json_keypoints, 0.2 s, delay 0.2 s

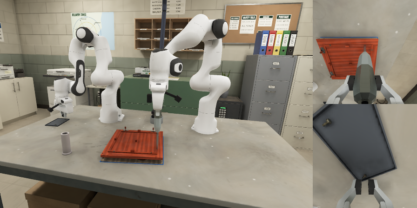R 159 -687 40, -1 0 -100, -36 -93 0, 12. L 482 103 241, 0 0 -100, 98 17 0, 34. Camera 1290 263 494, -95 -20 -25, -21 98 3
{"right": {"points": [159.6, -686.9, 160.2, 164.9, -672.0, 40.2, 153.2, -702.0, 40.3]}, "left": {"points": [482.3, 103.3, 360.9, 509.0, 108.0, 240.9, 455.9, 98.6, 240.8]}}

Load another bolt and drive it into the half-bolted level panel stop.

{"right": {"points": [159.7, -688.3, 141.7, 169.9, -670.1, 21.7, 148.4, -706.4, 21.8]}, "left": {"points": [482.2, 103.1, 359.9, 492.2, 105.0, 240.0, 472.5, 101.5, 239.9]}}
